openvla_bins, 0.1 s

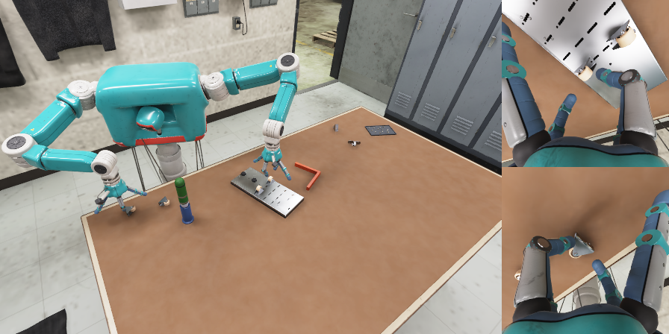R -513 149 1121, 0 77 64, -53 -55 65, 36, tips 0 -26 123, 93 0 111, 0 23 122, -93 0 111. L 88 17 1223, 1 77 63, -66 48 -58, 42, tips 0 28 124, 96 0 108, 0 -28 123, -92 0 112. Base. Camera 895, 0 -76 -65

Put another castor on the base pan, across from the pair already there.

128 129 129 128 128 128 84 128 128 128 128 128 128 128 128 128 128 128 128 128 128 128 128 128 128 85 128 128 128 128 128 128 128 128 128 128 128 128 128 128 128
